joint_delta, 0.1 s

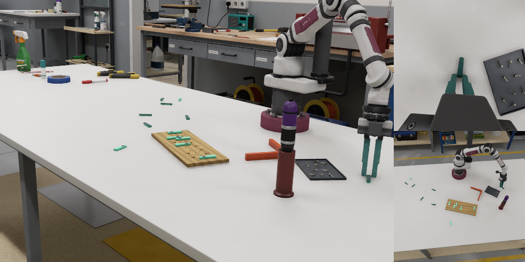R joints -67 53 86 -21 38 37, 216 449 774, 15 9 -98, 50 -87 0, 13. Camera 1346 1030 1213, -64 -71 -27, -75 66 2

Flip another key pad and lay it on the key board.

R500497501500502499499
